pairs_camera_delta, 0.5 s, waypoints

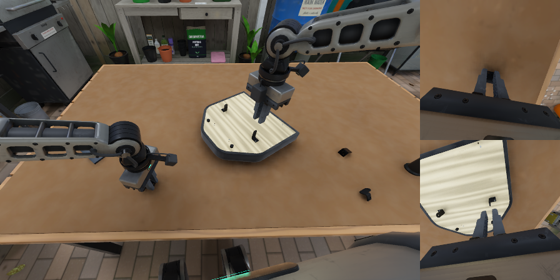R 149 -69 490, -1 65 76, 53 65 -55, 12. L -179 133 502, 0 64 77, -24 74 -63, 15. Base. Head -11 50. Camera 485, 0 -64 -77

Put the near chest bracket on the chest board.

R: position x=-25 y=+1 z=-14 rotation rx=+1.7 ry=-8.3 rz=-2.4 | L: position x=+0 y=-41 z=-18 rotation rx=+0.6 ry=-1.9 rz=-7.5 grip=-14 | base forward=+0 left=+0 turn_left=+0.0 | head pan=-0.2 tilt=-0.1
